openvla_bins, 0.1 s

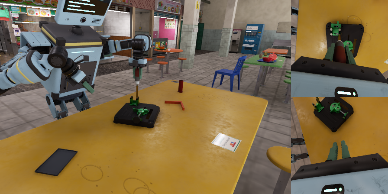R -266 -34 866, 43 62 66, 66 28 -70, 14. L -53 -133 1185, -3 94 35, 91 17 -37, 30. Base. Camera 529, 3 -94 -35

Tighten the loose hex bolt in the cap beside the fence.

128 128 128 128 128 128 31 129 127 128 128 128 128 2 128 128 128
